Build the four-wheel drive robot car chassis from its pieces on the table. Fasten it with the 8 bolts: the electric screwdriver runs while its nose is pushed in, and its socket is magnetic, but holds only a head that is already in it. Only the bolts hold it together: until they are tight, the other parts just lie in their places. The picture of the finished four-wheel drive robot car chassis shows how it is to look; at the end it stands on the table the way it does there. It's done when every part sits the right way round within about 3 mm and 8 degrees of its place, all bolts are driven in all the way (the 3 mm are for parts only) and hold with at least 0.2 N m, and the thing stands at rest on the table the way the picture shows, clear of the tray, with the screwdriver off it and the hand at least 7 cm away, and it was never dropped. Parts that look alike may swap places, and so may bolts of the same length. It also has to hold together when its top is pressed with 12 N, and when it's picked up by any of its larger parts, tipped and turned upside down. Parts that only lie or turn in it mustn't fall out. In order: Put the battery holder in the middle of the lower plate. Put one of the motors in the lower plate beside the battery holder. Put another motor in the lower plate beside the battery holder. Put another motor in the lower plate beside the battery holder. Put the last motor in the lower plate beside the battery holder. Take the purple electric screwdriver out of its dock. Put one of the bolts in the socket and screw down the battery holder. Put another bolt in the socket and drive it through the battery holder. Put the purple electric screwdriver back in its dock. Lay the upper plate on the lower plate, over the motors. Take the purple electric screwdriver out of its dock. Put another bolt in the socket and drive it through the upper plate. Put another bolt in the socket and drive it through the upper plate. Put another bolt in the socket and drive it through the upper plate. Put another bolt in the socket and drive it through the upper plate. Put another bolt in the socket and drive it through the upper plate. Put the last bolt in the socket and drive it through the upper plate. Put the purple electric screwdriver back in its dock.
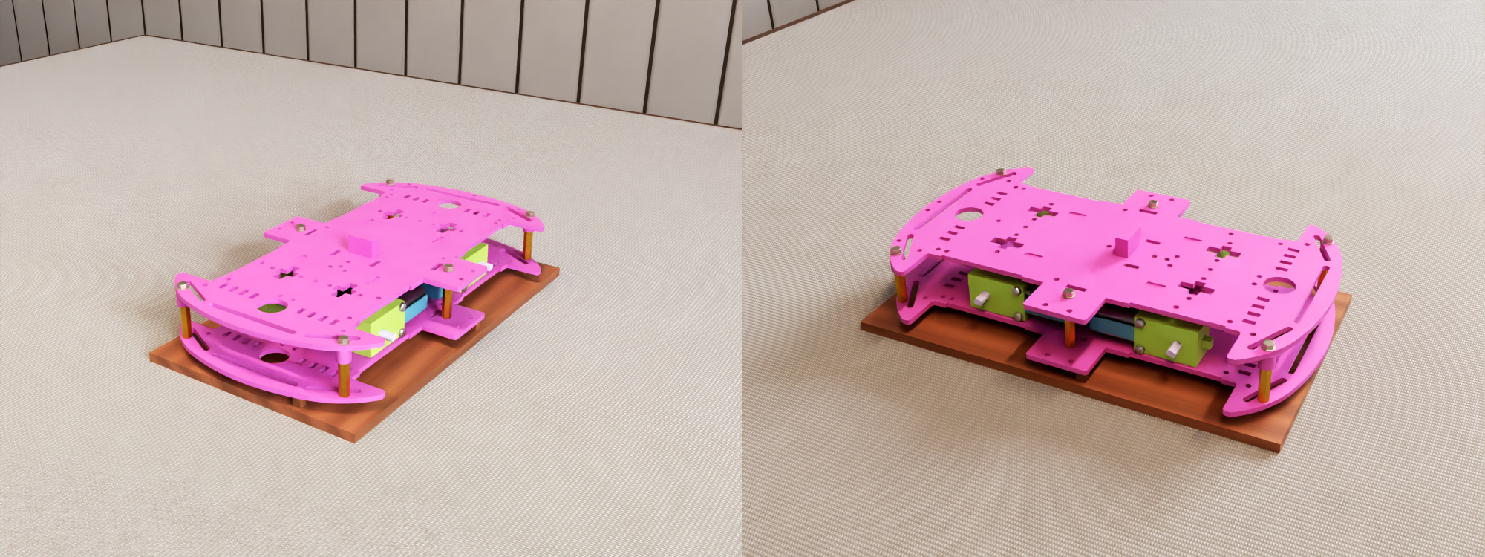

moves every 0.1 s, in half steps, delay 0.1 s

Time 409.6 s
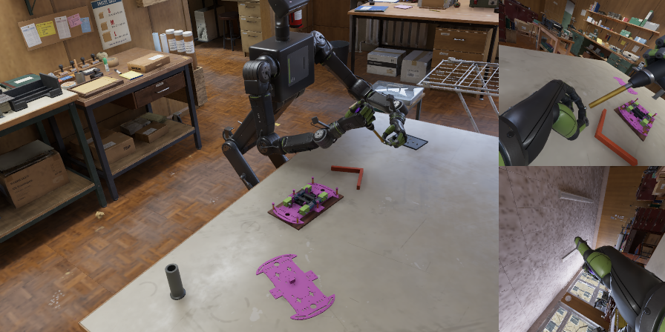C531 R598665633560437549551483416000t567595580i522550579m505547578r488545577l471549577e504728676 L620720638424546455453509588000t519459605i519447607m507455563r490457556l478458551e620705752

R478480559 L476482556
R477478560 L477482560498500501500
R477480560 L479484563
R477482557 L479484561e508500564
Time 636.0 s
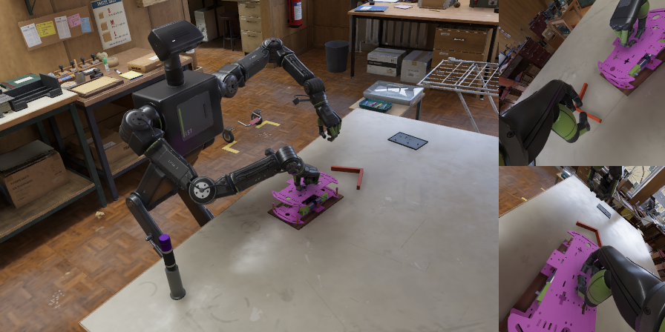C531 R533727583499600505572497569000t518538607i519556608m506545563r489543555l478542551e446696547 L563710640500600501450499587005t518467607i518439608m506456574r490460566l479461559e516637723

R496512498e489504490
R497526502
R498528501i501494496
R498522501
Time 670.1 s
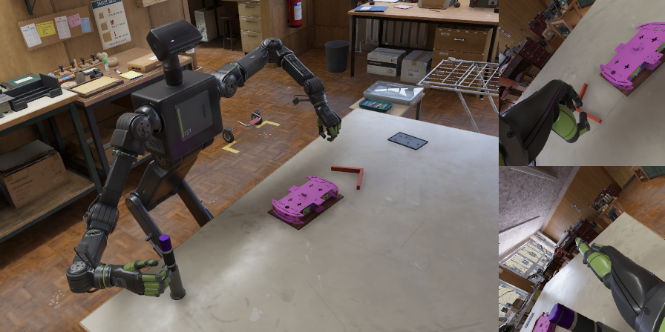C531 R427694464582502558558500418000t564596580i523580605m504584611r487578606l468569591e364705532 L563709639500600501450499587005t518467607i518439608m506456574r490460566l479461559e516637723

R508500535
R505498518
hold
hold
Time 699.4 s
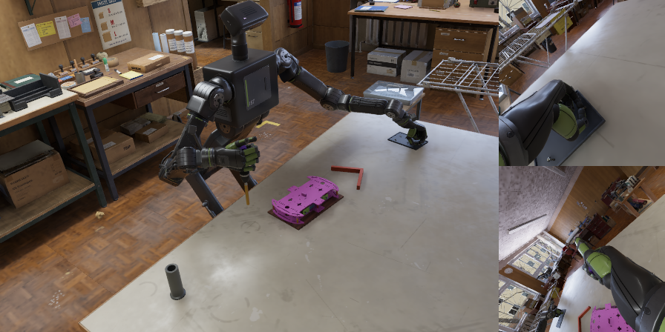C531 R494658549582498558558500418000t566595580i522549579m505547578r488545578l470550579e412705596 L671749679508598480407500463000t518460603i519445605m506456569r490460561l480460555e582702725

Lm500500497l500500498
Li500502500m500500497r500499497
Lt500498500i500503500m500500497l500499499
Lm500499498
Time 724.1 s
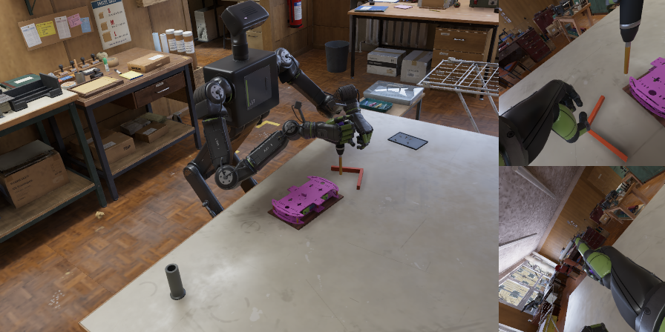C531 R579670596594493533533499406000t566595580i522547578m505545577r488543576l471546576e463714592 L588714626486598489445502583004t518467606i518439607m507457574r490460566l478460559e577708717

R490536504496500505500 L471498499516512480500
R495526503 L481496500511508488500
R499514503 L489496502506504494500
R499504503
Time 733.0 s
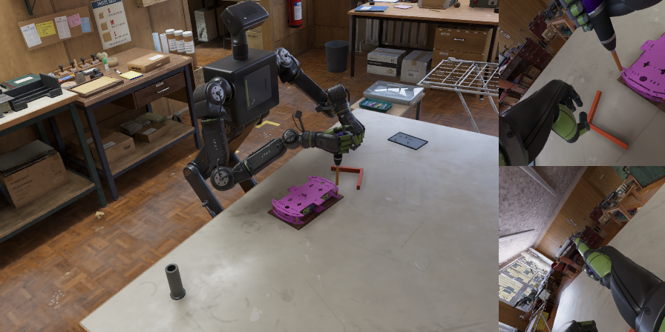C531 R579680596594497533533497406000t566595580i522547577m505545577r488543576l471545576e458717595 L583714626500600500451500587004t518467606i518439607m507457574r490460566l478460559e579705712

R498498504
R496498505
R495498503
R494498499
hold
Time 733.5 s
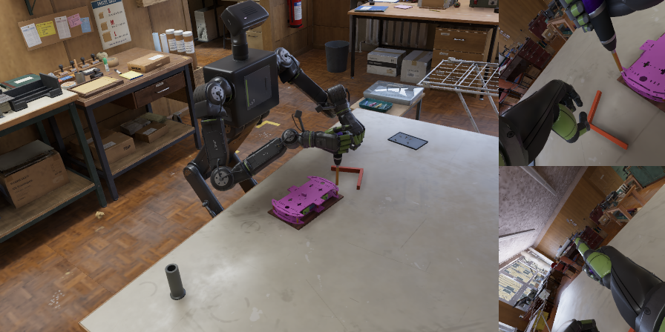C531 R579680597594497533533497406000t566595580i522547577m505545577r488543576l471545576e458717596 L583714626500600500451500587004t518467606i518439607m507457574r490460566l478460559e579705712

R498498497
R501498497
R503498498
R504498502
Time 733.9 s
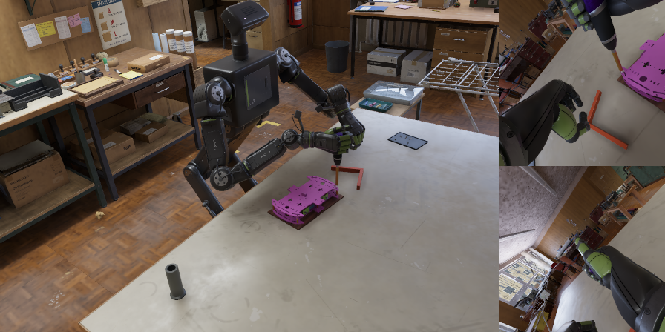C531 R579680596594497533533497406000t566595580i522547577m505545577r488543576l471545576e458717596 L583714626500600500451500587004t518467606i518439607m507457574r490460566l478460559e579705712

R502498506
R499498506r500500497
R495496503
R494496502
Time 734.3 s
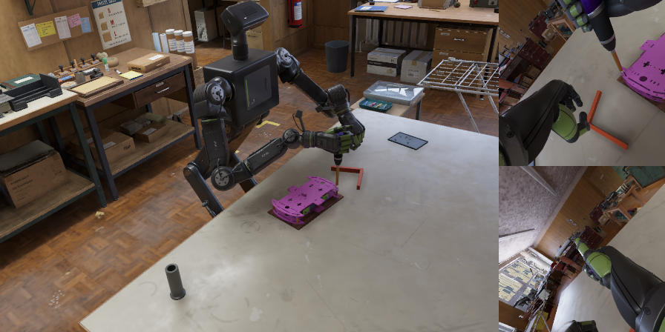C531 R580681597594498533533497406000t566595580i522547577m505545577r488543576l471545576e459717596 L583714626500600500451500587004t518467606i518439607m507457574r490460566l478460559e579705712

R496498500
hold
hold
hold
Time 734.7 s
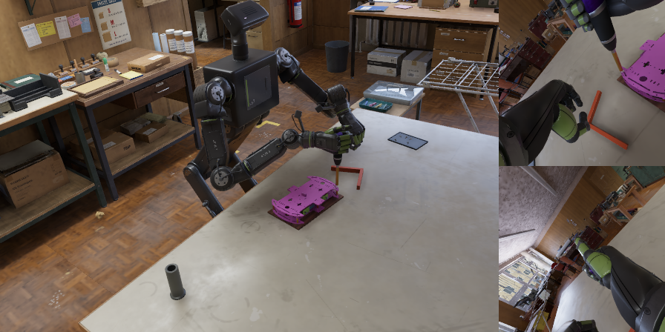C531 R579680597594497533533497406000t566595580i522547577m505545577r488543576l471545576e458717596 L583714626500600500451500587004t518467606i518439607m507457574r490460566l478460559e579705712

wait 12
R498494501
R498492501
R498490501
hold
hold
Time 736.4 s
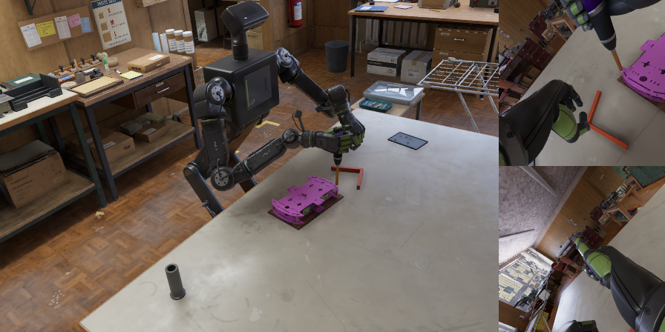C531 R579680596594497533533497406000t566595580i522547577m505545577r488543576l471545576e459717596 L583714626500600500451500587004t518467606i518439607m507457574r490460566l478460559e579705712

hold
R498496501
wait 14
R497496499
hold
hold
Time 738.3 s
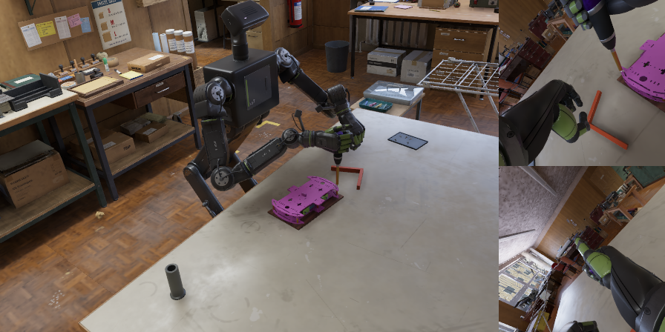C531 R579680596594497533533497406000t566595580i522547577m505545577r488543576l471545576e459717596 L583714626500600500451500587004t518467606i518439607m507457574r490460566l478460559e579705712

R497498502
R497500502
R498502501
hold
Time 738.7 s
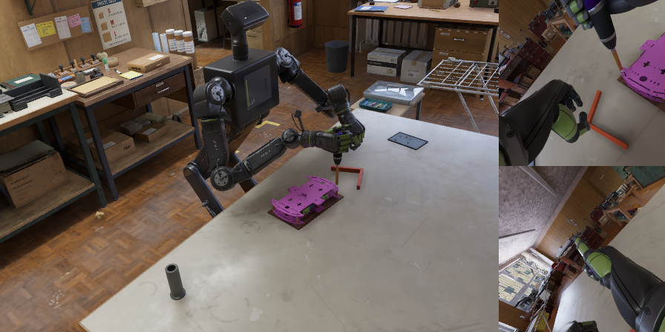C531 R579680596594497533533497406000t566595580i522547577m505545577r488543576l471545576e458717596 L583714626500600500451500587004t518467606i518439607m507457574r490460566l478460559e579705712

R499500503
hold
R498500501
hold
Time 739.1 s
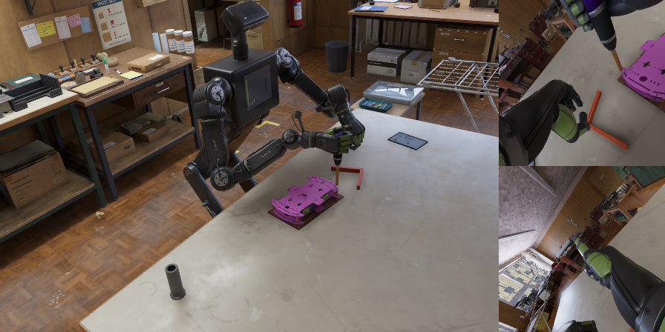C531 R579680596594497533533497406000t566595580i522547577m505545577r488543576l471545576e458717596 L583714626500600500451500587004t518467606i518439607m507457574r490460566l478460559e579705712

hold
R500500500
Ri500500496
hold
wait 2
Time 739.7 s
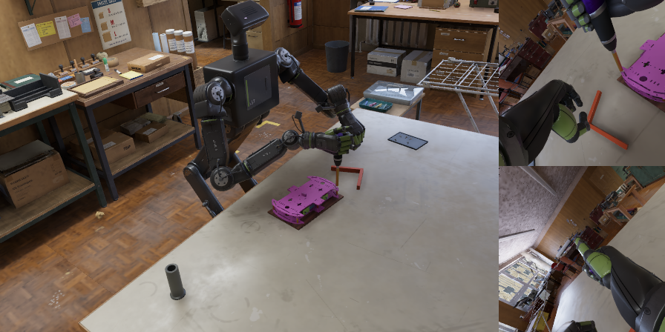C531 R579681596594497533533497406000t566595580i522547577m505545577r488543576l471545576e458717596 L583714626500600500451500587004t518467606i518439607m507457574r490460566l478460559e579705712

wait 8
R498500501
R498504501
R498508501
R498510501
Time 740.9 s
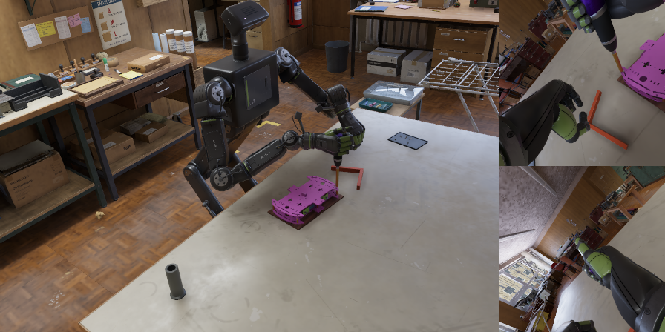C531 R579682596594497533533497406000t566595580i522547577m505545577r488543576l471545576e458718597 L583714626500600500451500587004t518467606i518439607m507457574r490460566l478460559e579705712

R498510501
R498512501
hold
hold
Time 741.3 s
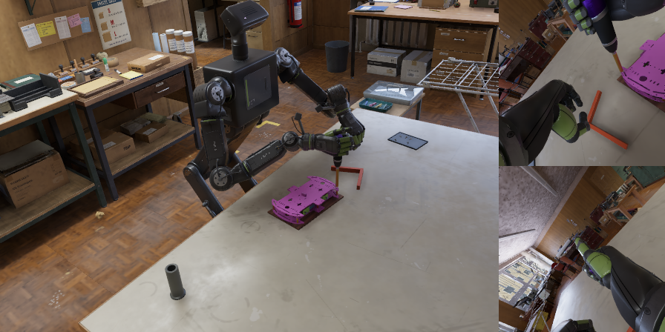C531 R579683596594497534533496406000t566595580i522547577m505545577r488543576l471545576e457718597 L583714626500600500451500587004t518467606i518439607m507457574r490460566l478460559e579705712

hold
hold
Re505530556
hold
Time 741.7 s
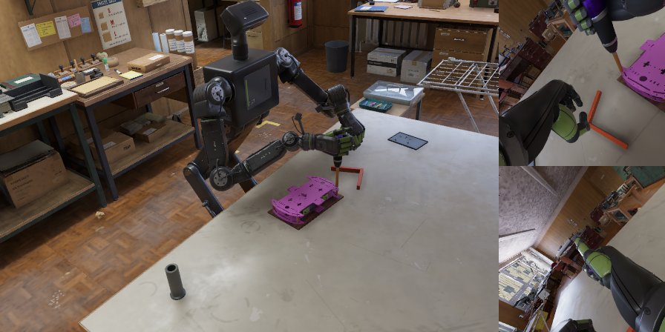C531 R579683596594498534534496406000t566595580i522547577m505545577r488543576l471545576e457718597 L583714626500600500451500587004t518467606i518439607m507457574r490460566l478460559e579705712

R498510501
R499508498
L500498500
R497508499 L506498506500494500500
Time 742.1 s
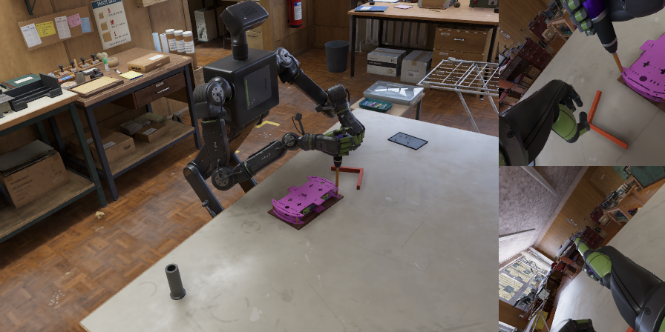C531 R579683596594498534534496406000t567595580i522547577m505545577r488543576l471545576e459721604 L583714626500600500451500587004t518467606i518439607m507457574r490460566l478460559e579705712

R497510499 L513500513499486498500
L525502524497478499500
L539504535496468500500
L554508544494456499500
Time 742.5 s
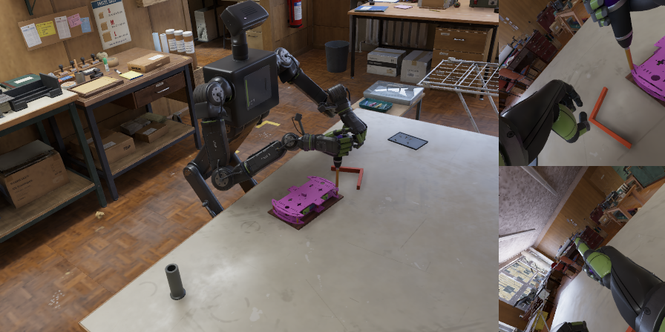C531 R579683596594497534534496406000t567595580i522547577m505545577r488543576l471545576e458721604 L588714630500600498440501580004t518467606i518439607m507457574r490460566l478460559e578706714

L567512552494448499500
R498510501 L571510556494444499500
L571508556496442498500
L566506555496444498500
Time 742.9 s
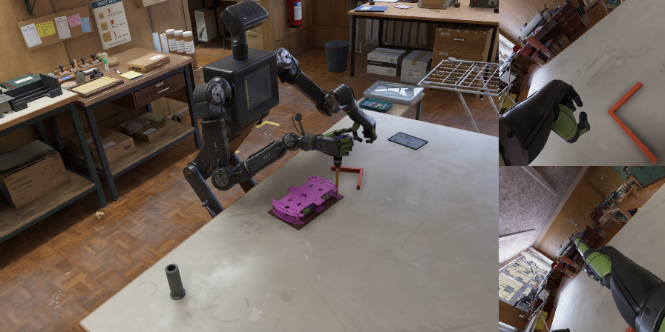C531 R579683596594498534533496406000t567595580i522547577m505545577r488543576l471545576e458722604 L603717641502600494414504551004t518467606i518439607m507457574r490460566l478460559e577708722

L564506556494444499500
L566506555493444497500
R499510498 L566506555495444496500
L567506557496442498500e504496502
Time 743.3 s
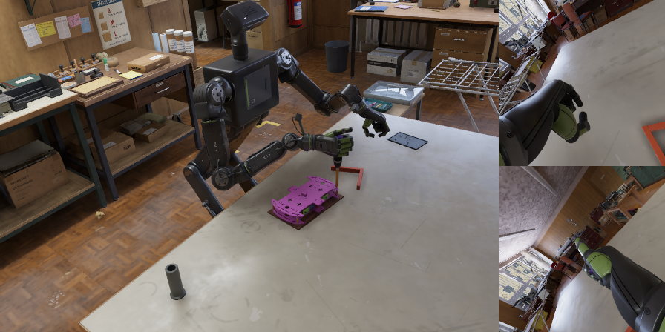C531 R579683597594498534534496406000t567595580i522547577m505545577r488543576l471545576e458722604 L618719653506599491401507510004t518467606i518439607m507457574r490460566l478460559e575709725

L570506555494442499500
L571506552494444499500
L569506549494444499500
R496510498 L569504549496444498500
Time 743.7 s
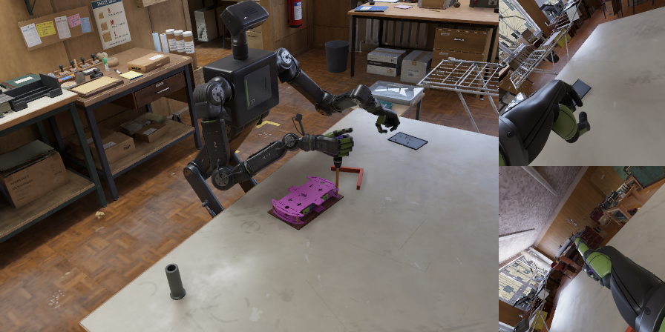C531 R579684596594498534533496406000t567595580i522547577m505545577r488543576l471545576e458722604 L634721665510599490406506466004t518467606i518439607m507457574r490460566l478460559e576708724

L568502551495444496500
L570506558495442496500
R497508499 L569510560494444499500e522476479
Ri500500496m500500496r500500496l500499499 L567512557494444499500
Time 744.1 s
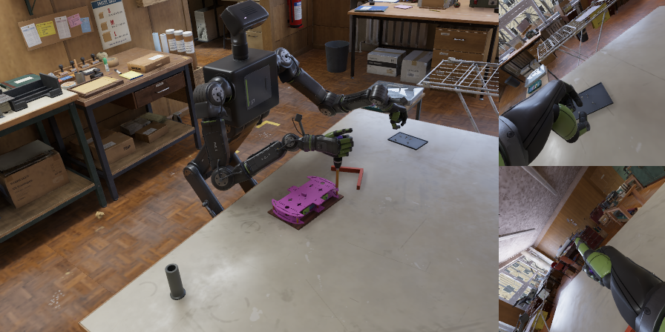C531 R579684596594498534534496406000t567595580i522546577m505544577r489542576l471545576e458722604 L648722676515599492426506433004t518467606i518439607m507457574r490460566l478460559e579706719

L566514555495442496500
L555522546493444497500
Rl500499498 L543532534494446499500
L522542517496454498500
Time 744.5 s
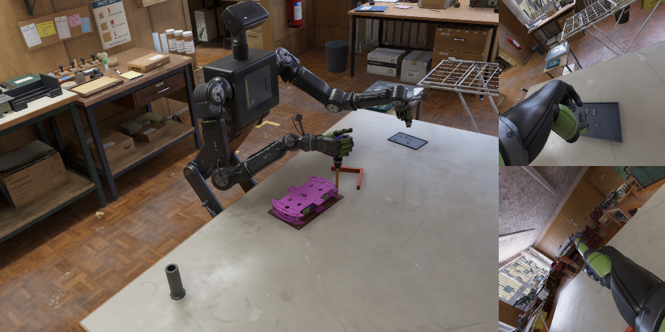C531 R579684596594498534534496406000t567594580i522546577m505544577r489542575l471544576e458721604 L663727688519598494461502408004t518467606i518439607m507457574r490460566l478460559e584699712

Rm500500495 L506550501498464497500
L498554497499480498500
L497548499
L497536499
